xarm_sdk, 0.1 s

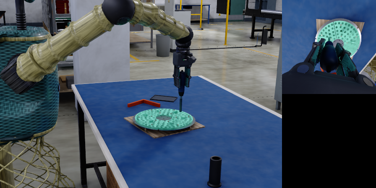R 786 -88 212, 0 1 -100, -99 -15 0, 34. Base. Camera 370 -1765 646, 12 95 -27, 99 -13 0
arm.set_servo_cartesian([785.7, -87.7, 211.7, 179.9, 0.9, -81.2])
arm.set_gripper_position(257)
base.move(0.0, 0.0, 0.0)

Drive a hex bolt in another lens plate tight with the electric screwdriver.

arm.set_servo_cartesian([812.3, -76.0, 210.4, 180.4, 0.9, -81.2])
arm.set_gripper_position(182)
